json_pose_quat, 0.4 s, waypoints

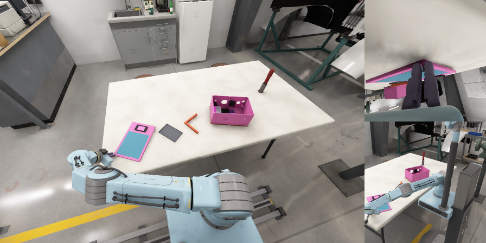R 482 499 780, 43 -44 -79, 77 64 6, 6. Base. Camera 14 165 1566, 61 -16 -78, -25 -97 0
{"arm": {"position": [0.482, 0.499, 0.780], "rotation": [0.305, 0.410, 0.852, -0.111], "gripper": 0.006}, "base": [0.000, 0.000, 0.000]}

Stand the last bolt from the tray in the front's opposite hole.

{"arm": {"position": [0.482, 0.500, 0.780], "rotation": [0.305, 0.410, 0.852, -0.112], "gripper": 0.000}}
